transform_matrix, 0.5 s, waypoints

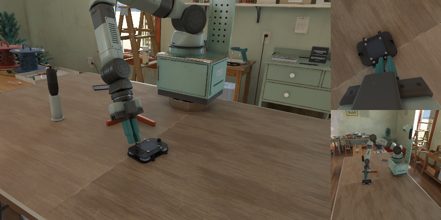R 466 34 32, 20 47 -86, 92 -38 0, 11. Camera 1023 478 414, -80 -48 -37, -52 85 3
matrix: 0.330 0.923 0.195 0.466 0.796 -0.384 0.468 0.034 0.507 0.001 -0.862 0.032; gripper: 0.011

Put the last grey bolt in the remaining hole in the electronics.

matrix: 0.330 0.923 0.195 0.466 0.796 -0.384 0.468 0.034 0.507 0.001 -0.862 0.035; gripper: 0.018
